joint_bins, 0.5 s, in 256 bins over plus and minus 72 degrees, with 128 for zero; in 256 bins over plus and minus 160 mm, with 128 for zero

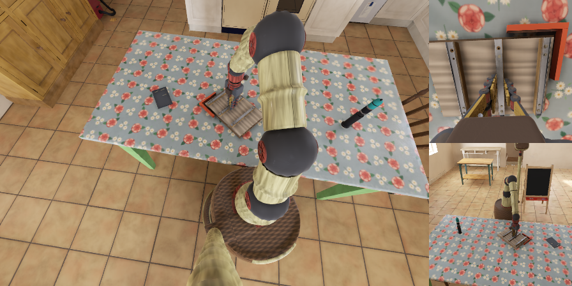R joints 12 21 35 88 0 37 -126, 588 -121 800, 1 0 -100, 92 40 0, 16. Torso joints 155. Base. Camera 33 170 1623, 38 -13 -91, -31 -95 0

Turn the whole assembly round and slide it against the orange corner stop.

128 128 128 128 128 128 128 1 128 128 128 128
